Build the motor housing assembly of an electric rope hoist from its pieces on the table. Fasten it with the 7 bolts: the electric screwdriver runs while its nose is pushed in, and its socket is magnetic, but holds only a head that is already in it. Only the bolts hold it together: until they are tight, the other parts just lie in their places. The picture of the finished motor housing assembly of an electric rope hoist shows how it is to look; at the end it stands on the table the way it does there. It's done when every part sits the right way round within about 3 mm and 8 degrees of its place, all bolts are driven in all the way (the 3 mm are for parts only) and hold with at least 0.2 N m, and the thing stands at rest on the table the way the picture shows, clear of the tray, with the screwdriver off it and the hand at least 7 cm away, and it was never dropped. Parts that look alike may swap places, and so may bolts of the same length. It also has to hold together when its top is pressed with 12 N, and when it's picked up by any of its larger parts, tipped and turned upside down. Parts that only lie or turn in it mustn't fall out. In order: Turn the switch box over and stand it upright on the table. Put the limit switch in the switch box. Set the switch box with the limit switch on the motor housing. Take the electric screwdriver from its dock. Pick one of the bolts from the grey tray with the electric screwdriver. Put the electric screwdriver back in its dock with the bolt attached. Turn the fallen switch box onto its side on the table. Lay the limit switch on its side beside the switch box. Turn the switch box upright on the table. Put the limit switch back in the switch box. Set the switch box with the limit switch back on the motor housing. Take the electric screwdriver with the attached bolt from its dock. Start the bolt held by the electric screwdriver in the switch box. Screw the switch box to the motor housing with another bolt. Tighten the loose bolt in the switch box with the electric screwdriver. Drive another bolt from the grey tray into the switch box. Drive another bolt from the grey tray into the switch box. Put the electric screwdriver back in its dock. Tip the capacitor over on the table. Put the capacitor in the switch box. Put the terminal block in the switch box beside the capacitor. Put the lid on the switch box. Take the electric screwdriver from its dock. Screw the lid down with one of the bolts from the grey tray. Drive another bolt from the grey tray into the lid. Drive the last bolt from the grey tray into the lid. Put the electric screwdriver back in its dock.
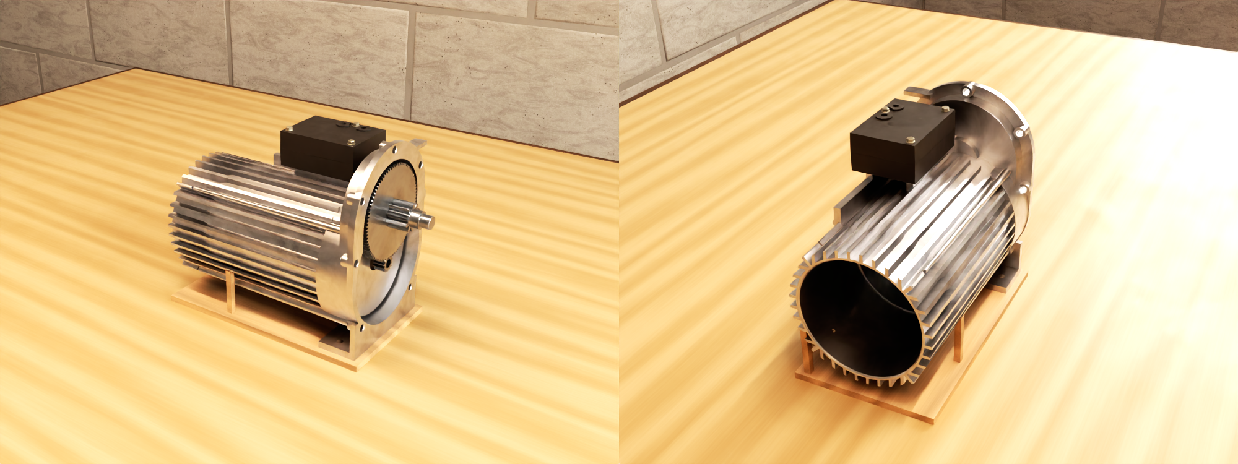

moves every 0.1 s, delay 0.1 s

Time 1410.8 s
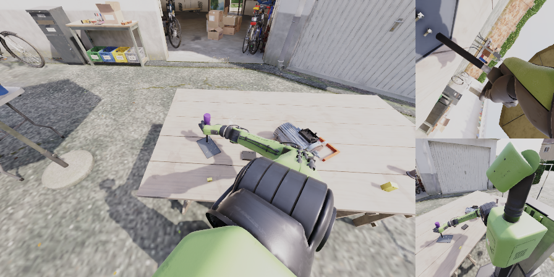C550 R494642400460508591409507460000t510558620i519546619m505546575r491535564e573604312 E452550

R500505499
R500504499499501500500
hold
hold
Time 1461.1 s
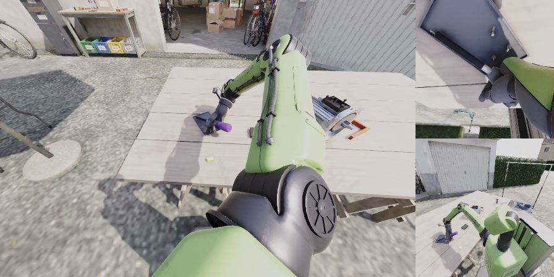C550 R494611358426502432519597482000t510557620i519543618m505545575r491535564e549537345 E452550

R506495496496501503500
R505497497497501502500
hold
hold
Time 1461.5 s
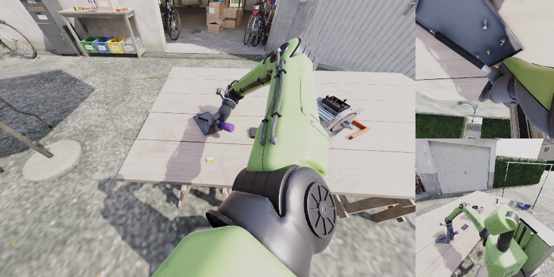C550 R496609357425494434514596476000t510557620i519543618m505545575r491535564e553539344 E452550

hold
hold
hold
hold
hold
hold
Rt510525486
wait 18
R499497501
R499488501498501502500
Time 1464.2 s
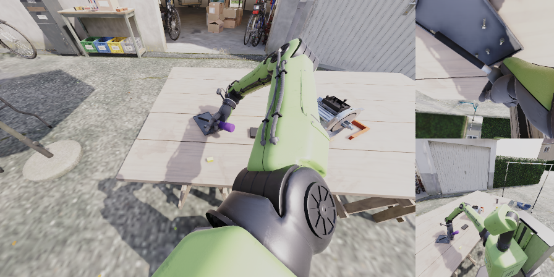C550 R496608357425494434513596476000t510557620i519543618m505546575r491535564e553539344 E452550

R499481501497502503500
R500487501498501502500
R500495500499500500500
hold
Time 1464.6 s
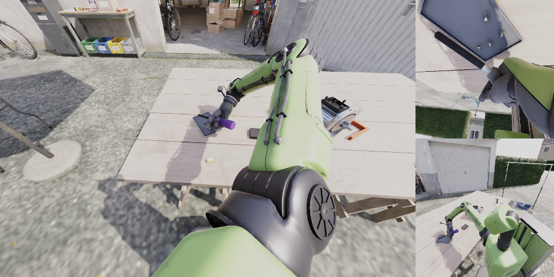C550 R496604357425489435509596473000t510557620i519543618m505546575r491535564e555539343 E452550

hold
hold
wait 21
R500499499
R500497499
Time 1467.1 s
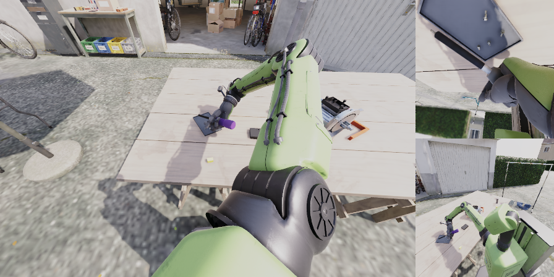C550 R496604357425489435510596472000t510557620i519543618m505546575r491535564e556539343 E452550

R499491500
R499483500e500484500
R499477500e500478500
R499473500e500473500
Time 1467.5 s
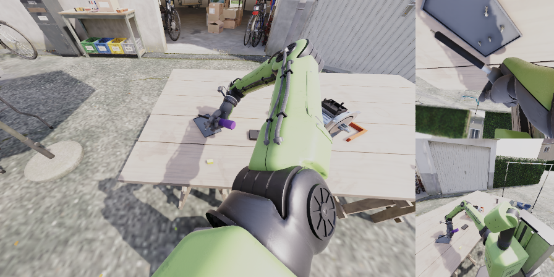C550 R496603357425488435509596472000t510557620i519543618m505546575r491535564e556539343 E452550

R500471500e500470500
R500472500e500470500
R500475499e500471500
R500480499e500475500
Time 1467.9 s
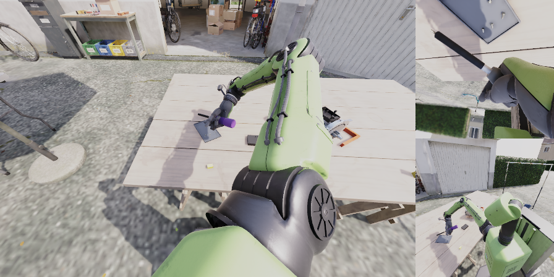C550 R496602357425488435509595471000t510557620i519543618m505546575r491535564e556538343 E452550

R500488499e500483500
R500496499
hold
hold
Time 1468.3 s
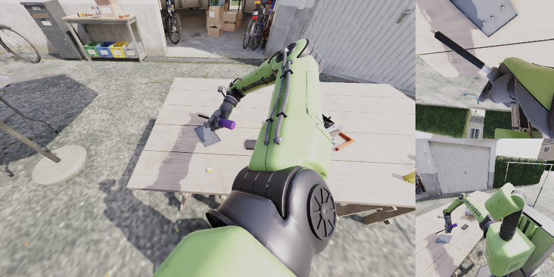C550 R496604357425489435510596472000t510557620i519543618m505546575r491535564e556539343 E452550

hold
hold
hold
hold
R500496507500503498500
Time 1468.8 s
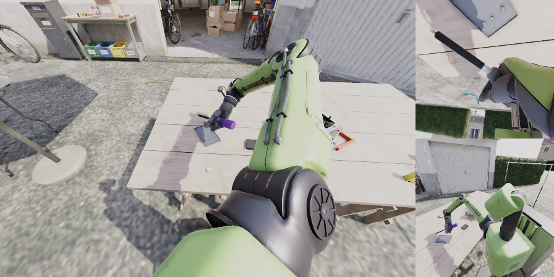C550 R496604357425489435510596472000t510557620i519543618m505546575r491535564e556539343 E452550

R501492515500507496500
R503487524499511494500
R505484530498514493500
R506481533497515494500
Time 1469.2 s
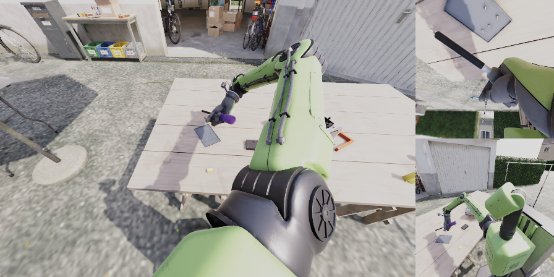C550 R497601365417493445512594469000t510557620i519543618m505546575r491535564e557539342 E452550

R507479532497516494500
R508479531496516495500
R510478529495516496500
R512479528495516497500
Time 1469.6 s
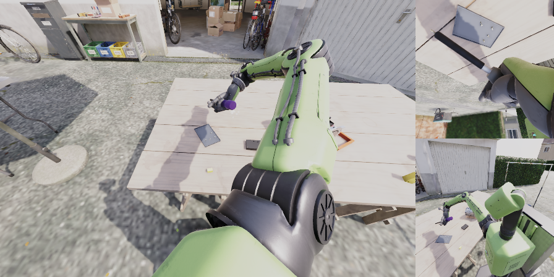C550 R501592380406497467511592461000t510557620i519543618m505546575r491535564e561538340 E452550

R514480527494516497500
R515479525493515498500
R516478523493515498500
R517479521493515499500
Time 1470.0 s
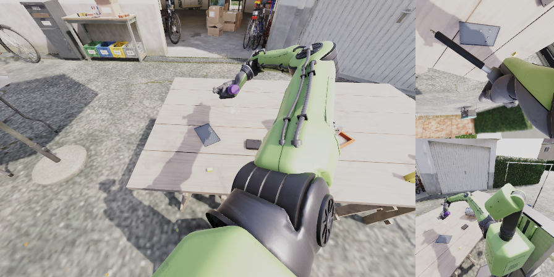C550 R507582393400499491504587451000t510557620i519543618m505546575r491535564e564538339 E452550

R518480520493515500500
R519481518492515500500
R519480517491515501500
R519481516491515502500
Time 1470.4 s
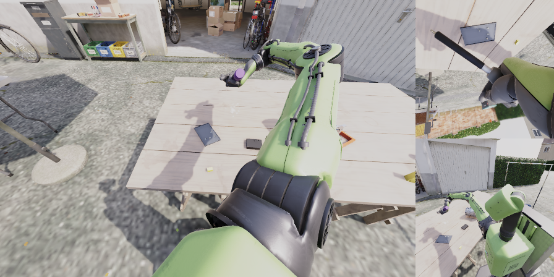C550 R516573403401499513491581441000t510557620i519543618m505546575r491535564e567539337 E452550

R520482515491514502500
R521483513491514503500
R522484511490514503500
R523486510490513504500
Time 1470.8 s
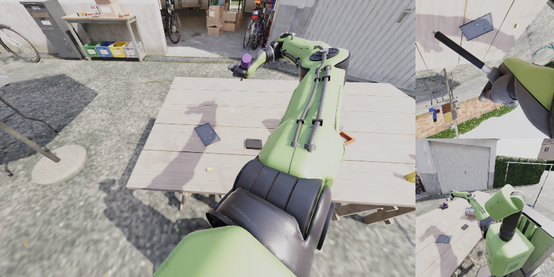C550 R526566410406498535474571434000t510557620i519543618m505546575r491535564e569541336 E452550

R523486509490513504500
R523488507489512505500
R523487506489512506500
R523489505489511506500
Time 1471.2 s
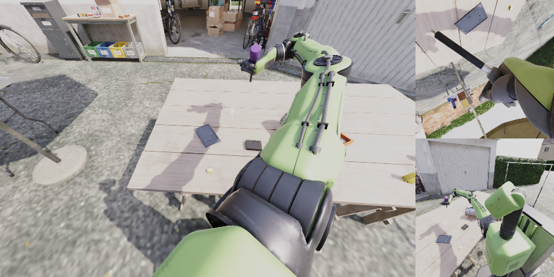C550 R537563414415499552457557430000t510557620i519543618m505546575r491535564e572544335 E452550

R522490504489511506500
R521490503488511507500
R521490503488510508500
R521492502489510508500
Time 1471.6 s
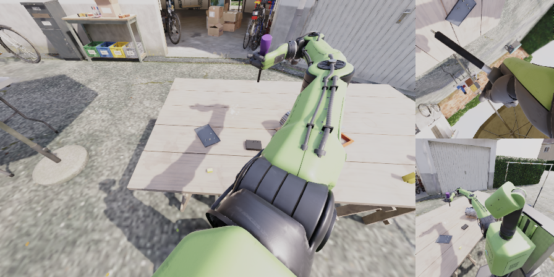C550 R547559417424501565440539430000t510557620i519543618m505546575r491535564e573546334 E452550

R522494500488509508500
R522495499488508508500
R521495499489508509500
R517496499490507508500
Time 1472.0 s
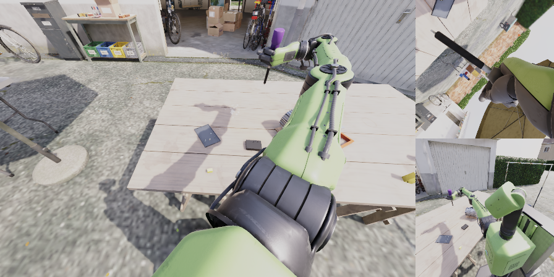C550 R557557417434504575427518434000t510557620i519543618m505546575r491535564e574548333 E452550

R512497498492505506500
R506498498495503503500
R502499499
hold
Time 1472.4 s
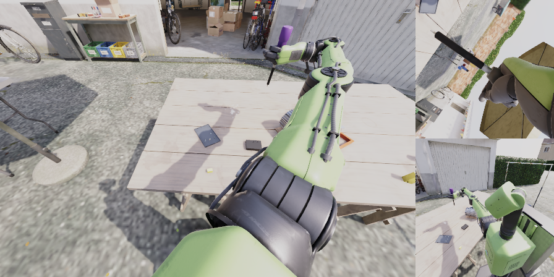C550 R562556417438506578422506438000t510557620i519543618m505546575r491535564e575550333 E452550

hold
R499499499499500500500
hold
R499501499
R499503499
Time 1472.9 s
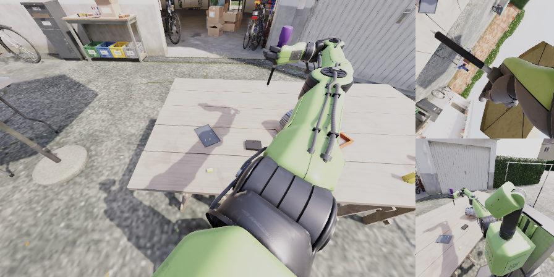C550 R562557417438506578422505438000t510557620i519543618m505546575r491535564e575550333 E452550

R500503499
hold
hold
hold
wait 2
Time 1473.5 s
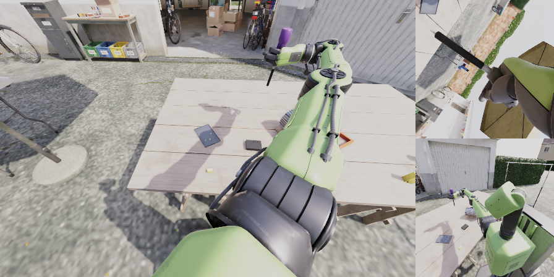C550 R562558417438506578422505438000t510557620i519543618m505546575r491535564e575551333 E452550

B500500498
R505498497 B500500489
R516498494500502500500 B500500475
R529499489500505500500 B500500461
R536499485499506500500 B500500449
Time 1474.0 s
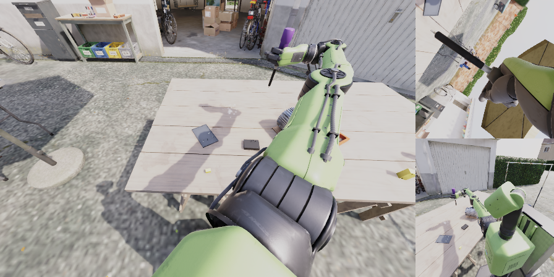C550 R566558416439506579421506439000t510557620i519543618m505546575r491535564e575551333 E452550

R534499483499506499500 B500500439
R522499490500505499500 B500500433
R508499499500504499500 B500500429
R501500503 B500500428
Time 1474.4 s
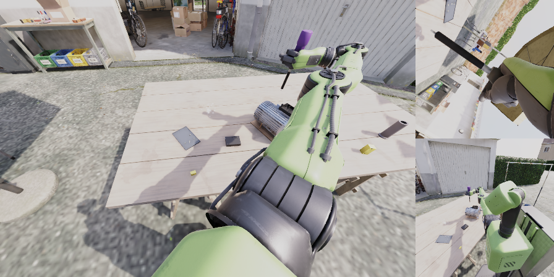C550 R579558411446506584416506446000t510557620i519543618m505546575r491535564e575551333 E452550

R500500502499501500500 B500500429
R500499500 B500500434
R499497498 B500500442
R497497496500498499500 B500500452
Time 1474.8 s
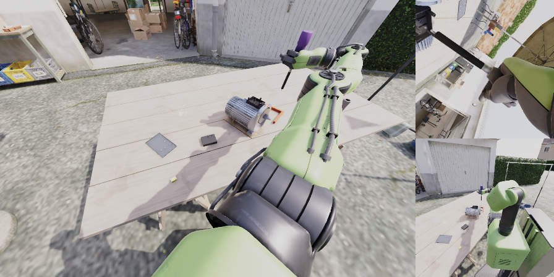C550 R579559412448506585415505448000t510557620i519543618m505546575r491535564e574552333 E452550

R491497498500496499500 B500500465
R478498507499495499500 B500500478
R466498514499494500500
R463499514499494500500r500501496
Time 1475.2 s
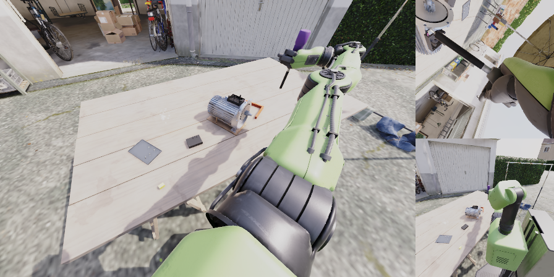C550 R575558412444506583418506444000t510557620i519543618m505546575r491535564e574551333 E452550

R470499510500495500500
R483499504
R493499501
hold
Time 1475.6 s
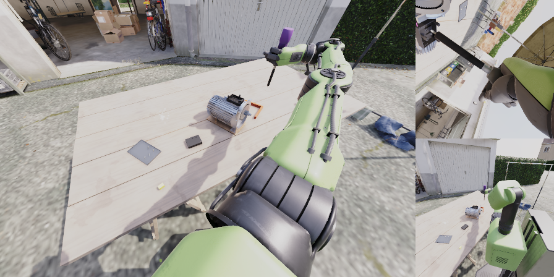C550 R563558417438506578422505438000t510557620i519543618m505546575r491535564e575551333 E452550

R499499499499500499500i502489493
hold
hold
hold
